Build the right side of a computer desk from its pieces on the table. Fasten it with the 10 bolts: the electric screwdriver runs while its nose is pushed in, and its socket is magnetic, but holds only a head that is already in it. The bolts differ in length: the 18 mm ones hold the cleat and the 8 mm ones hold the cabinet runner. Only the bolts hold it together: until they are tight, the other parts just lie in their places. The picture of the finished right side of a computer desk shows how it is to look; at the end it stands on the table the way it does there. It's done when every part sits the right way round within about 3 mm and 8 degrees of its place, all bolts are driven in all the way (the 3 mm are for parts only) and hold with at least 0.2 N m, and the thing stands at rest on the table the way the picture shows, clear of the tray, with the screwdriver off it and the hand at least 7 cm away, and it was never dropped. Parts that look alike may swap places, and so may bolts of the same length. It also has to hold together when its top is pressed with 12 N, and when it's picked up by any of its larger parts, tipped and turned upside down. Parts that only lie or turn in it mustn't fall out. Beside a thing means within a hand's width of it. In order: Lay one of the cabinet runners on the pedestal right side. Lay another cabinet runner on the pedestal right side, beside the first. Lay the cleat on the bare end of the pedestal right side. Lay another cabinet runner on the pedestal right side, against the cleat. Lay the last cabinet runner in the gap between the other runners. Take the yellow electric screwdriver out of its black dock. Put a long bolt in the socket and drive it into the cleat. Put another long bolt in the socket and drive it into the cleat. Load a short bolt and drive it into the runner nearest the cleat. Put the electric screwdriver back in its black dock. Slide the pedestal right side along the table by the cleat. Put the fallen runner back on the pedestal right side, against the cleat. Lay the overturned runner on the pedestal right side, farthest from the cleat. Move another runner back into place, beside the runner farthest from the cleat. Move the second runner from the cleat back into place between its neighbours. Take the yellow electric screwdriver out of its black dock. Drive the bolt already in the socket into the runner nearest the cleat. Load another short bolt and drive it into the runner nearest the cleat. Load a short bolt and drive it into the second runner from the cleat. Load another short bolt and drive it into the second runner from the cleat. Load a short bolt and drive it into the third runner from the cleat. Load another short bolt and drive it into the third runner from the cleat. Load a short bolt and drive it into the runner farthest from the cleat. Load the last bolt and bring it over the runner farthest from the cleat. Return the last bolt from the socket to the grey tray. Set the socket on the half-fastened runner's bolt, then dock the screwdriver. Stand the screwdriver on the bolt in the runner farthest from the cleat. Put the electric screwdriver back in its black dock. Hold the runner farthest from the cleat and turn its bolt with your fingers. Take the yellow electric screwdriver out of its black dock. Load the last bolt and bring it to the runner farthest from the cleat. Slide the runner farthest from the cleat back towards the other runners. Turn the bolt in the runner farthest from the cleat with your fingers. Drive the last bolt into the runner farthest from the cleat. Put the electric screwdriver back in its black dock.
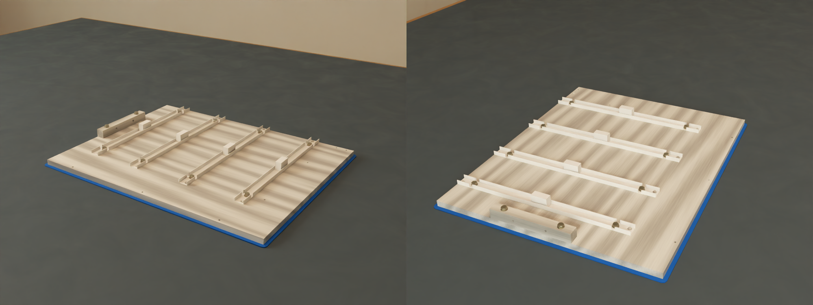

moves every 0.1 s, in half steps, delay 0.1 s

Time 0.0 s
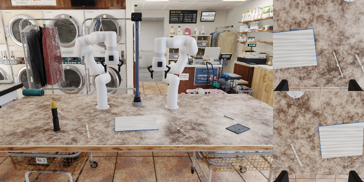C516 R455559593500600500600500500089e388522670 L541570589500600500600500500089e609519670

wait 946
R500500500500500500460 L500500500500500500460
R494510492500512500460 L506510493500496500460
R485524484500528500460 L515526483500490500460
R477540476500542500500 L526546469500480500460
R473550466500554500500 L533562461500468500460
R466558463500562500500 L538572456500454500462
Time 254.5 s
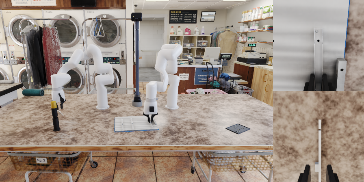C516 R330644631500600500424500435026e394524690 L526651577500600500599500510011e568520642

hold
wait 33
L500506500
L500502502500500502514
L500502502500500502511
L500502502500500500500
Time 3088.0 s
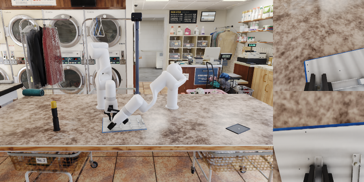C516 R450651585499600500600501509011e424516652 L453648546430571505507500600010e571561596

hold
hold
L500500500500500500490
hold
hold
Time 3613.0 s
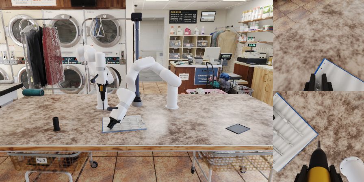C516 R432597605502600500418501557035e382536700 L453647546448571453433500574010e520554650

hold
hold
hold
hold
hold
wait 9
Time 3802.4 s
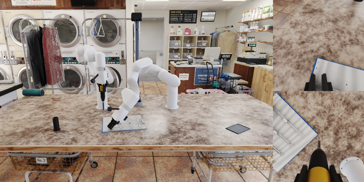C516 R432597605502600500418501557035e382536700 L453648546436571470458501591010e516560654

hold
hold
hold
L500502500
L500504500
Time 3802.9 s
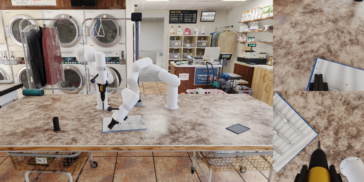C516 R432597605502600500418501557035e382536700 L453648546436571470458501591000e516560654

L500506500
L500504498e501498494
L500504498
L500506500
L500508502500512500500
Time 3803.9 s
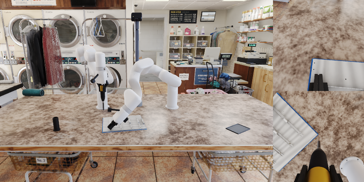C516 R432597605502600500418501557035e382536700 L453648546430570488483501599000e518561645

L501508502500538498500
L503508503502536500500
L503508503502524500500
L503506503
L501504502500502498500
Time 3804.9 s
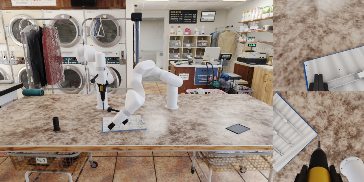C516 R432597605502600500418501557035e382536700 L453648547430571508511500599000e519564637

L500494500500488500500
L500496498500472500500
L498498501500466500500e495480538
L500500498500462500500
L500500500500462500500
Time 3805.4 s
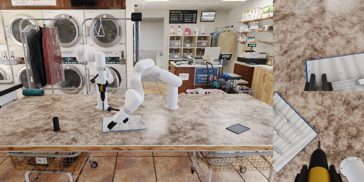C516 R432597605502600500418501557035e382536700 L453647546430571497496500600010e518561642

L497502503500464500500
L500500500498462500500
L500500500498464500500
L498502501500476500500
hold
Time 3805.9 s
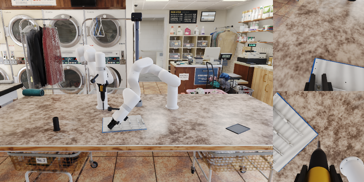C516 R432597605502600500418501557035e382536700 L453647546435571473462500592010e516560653

hold
hold
hold
hold
hold
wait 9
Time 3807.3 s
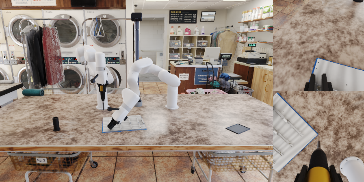C516 R432597605502600500418501557035e382536700 L453648546436571470458500591010e516560654

hold
hold
hold
hold
hold
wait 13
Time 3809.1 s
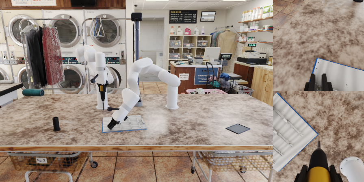C516 R432597605502600500418501557035e382536700 L453648546436571470458500591010e516560654

hold
hold
hold
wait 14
L500500500500500500490
hold
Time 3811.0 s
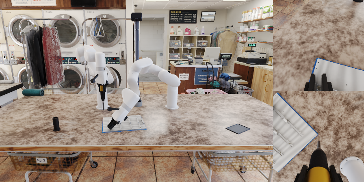C516 R432597605502600500418501557035e382536700 L453648546436571470458500591010e516560654

hold
hold
hold
L500502502
L500504500
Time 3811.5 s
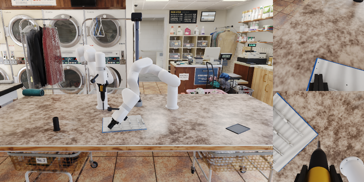C516 R432597605502600500418501557035e382536700 L453648546436571470458500591000e516560654

L500506500
L500506500
L500506500
L502508500500504500500
L502508500500516498500
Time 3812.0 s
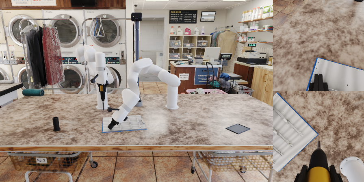C516 R432597605502600500418501557035e382536700 L453648546436571470458500591000e516561654

L502508500500530498500
L501508502500536500500
L501508502500538500500e509502457
L501508502500538498500
L501508502502538499500
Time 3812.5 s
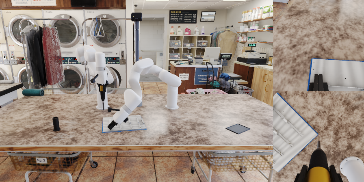C516 R432597605502600500418501557035e382536700 L453648546430570486482501598000e517561647

L501508502502538499500
L501508502502534500500
L503508503500520500500
L501506502
L501504502
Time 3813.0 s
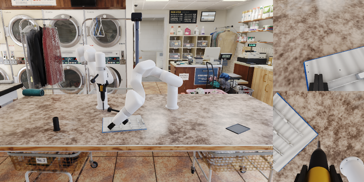C516 R432597605502600500418501557035e382536700 L453648546430571507511501599000e519564637

L501500502
L500498502
L500496500502500500510
L500494500
L500494500500496500500
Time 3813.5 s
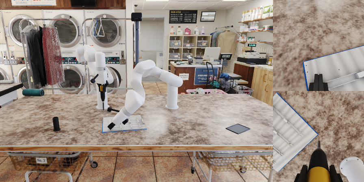C516 R432597605502600500418501557035e382536700 L453648547430571508512500599000e519564637

L498496500500484500500
L498498500500470500500
L500500500500464500500
L500500500498462500500
L502500499498462500500
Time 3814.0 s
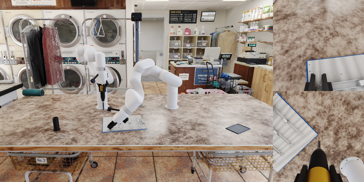C516 R432597605502600500418501557035e382536700 L453647547429571496493500600010e518561643

L500500500500462500500
L502502499500462498500
L498500501500468500500
L500502500498480500500
hold
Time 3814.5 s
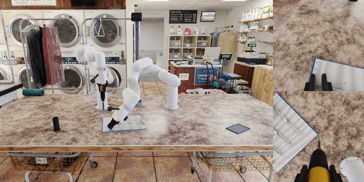C516 R432597605502600500418501557035e382536700 L453647547435571472460499592010e516560653

hold
hold
hold
hold
hold
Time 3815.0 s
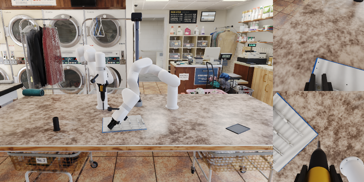C516 R432597605502600500418501557035e382536700 L453648546436571470458500591010e516561654

hold
hold
hold
hold
hold
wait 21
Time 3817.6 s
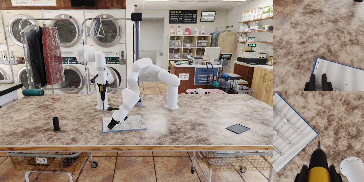C516 R432597605502600500418501557035e382536700 L453648546436571470458500591010e516561654

hold
hold
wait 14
L498500500500500500490
hold
hold
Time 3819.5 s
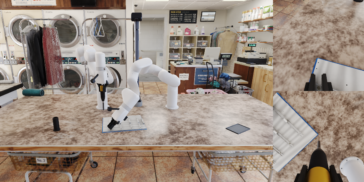C516 R432597605502600500418501557035e382536700 L453648546436571470458500591010e516561654

hold
hold
hold
L500502500
hold
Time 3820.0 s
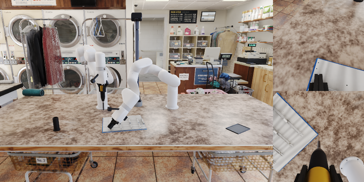C516 R432597605502600500418501557035e382536700 L453648546436571470458500591000e516561654

L500504500
L500504500e501496494
L500506500
L500506500
L501508502500508500500
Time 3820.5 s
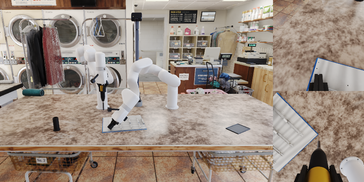C516 R432597605502600500418501557035e382536700 L453648546436571470458501591000e516561654

L501508502500522500500
L502508500502534499500
L502508500502538499500
L503508503500538500500
L503508503500538500500
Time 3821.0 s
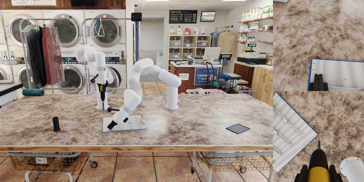C516 R432597605502600500418501557035e382536700 L452648546431571487481500598000e517561648

L504508501500536498500
L504508501500536498500
L504508501502530499500
L504508501502514500500
L503506503
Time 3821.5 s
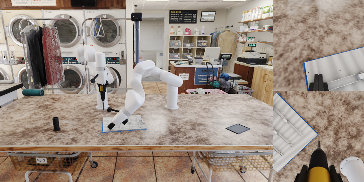C516 R432597605502600500418501557035e382536700 L452648546430571508511500599000e519564637

L503502503
L501500502500500498500
L500498500
L500496500500500500510
L500494500
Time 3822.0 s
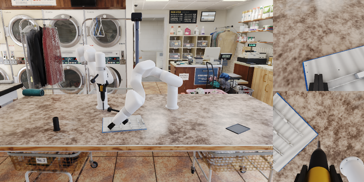C516 R432597605502600500418501557035e382536700 L453648547430571508512500599000e519564637

L500494500500492500500
L498498500500478500500
L498500500500466500500
L500500498500462500500
L500498500500462500500e494484540
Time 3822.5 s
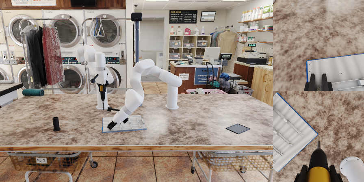C516 R432597605502600500418501557035e382536700 L453647546429571496494500600010e518562642

L502500500500462498500
L500500500498462500500
L500502500498464500500
L500502500500470500500
hold
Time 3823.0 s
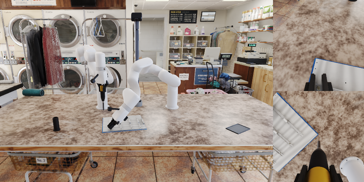C516 R432597605502600500418501557035e382536700 L453647546435571473461500592010e516560653

hold
hold
hold
hold
hold
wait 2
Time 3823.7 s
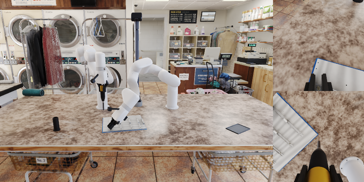C516 R432597605502600500418501557035e382536700 L453648546436571470458500591010e516561654

hold
hold
hold
hold
hold
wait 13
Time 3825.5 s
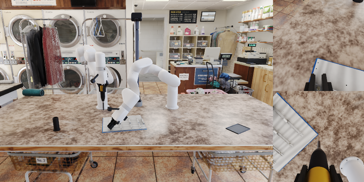C516 R432597605502600500418501557035e382536700 L453647546436571470458500591010e516561654

hold
hold
hold
hold
hold
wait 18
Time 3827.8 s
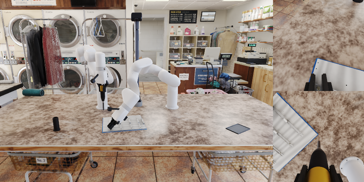C516 R432597605502600500418501557035e382536700 L453647546436571470458500591010e516561654

hold
L500500500500500500490
hold
hold
L502502500
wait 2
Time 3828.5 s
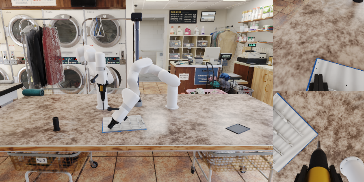C516 R432597605502600500418501557035e382536700 L453648546436571470457500591000e516561654

hold
L498502500
hold
L500504500
L502504500
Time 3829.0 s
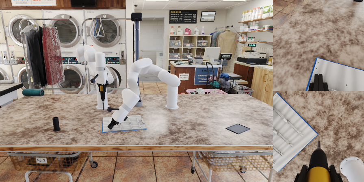C516 R432597605502600500418501557035e382536700 L453648546436571470458500591000e516561654

L502506500
L500508500500502500500
L500508500500516498500
L500508500500530498500
L502508500500538500500
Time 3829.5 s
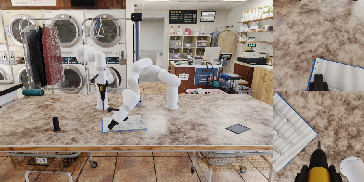C516 R432597605502600500418501557035e382536700 L453648546434571475465500594000e516561653

L501508502500538500500
L501508502500538498500
L501508502500538498500
L502508500502538500500
L504508501502532500500
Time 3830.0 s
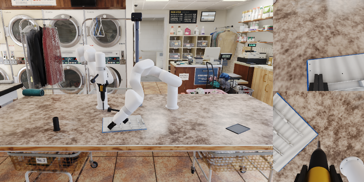C516 R432597605502600500418501557035e382536700 L453648546429571499500501600000e517563643

L504508501500520500500
L501506502
L501504502
L501500502e502494499
L501498502
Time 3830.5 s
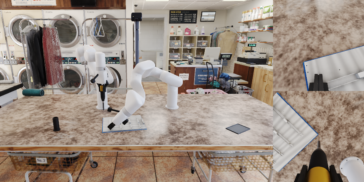C516 R432597605502600500418501557035e382536700 L453648546430571508512501599000e519565637

L500498500500500498510
L498494500
L498494500500496500500
L500496498500482500500
L500500500500470500500
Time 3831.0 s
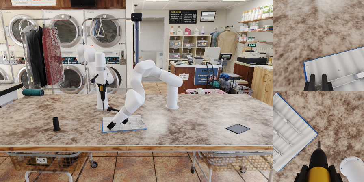C516 R432597605502600500418501557035e382536700 L453648546430571506509500600010e519564638

L498498500500464500500
L500500498500462500500
L500500500500462500500
L500500502500462500500
L500500500498462500500
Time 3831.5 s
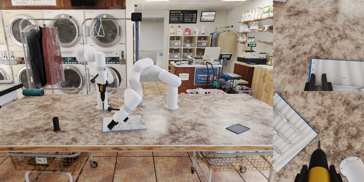C516 R432597605502600500418501557035e382536700 L453647546432571483476499597010e517561648

L500500500498466500500
L500502502498480500500
hold
hold
hold
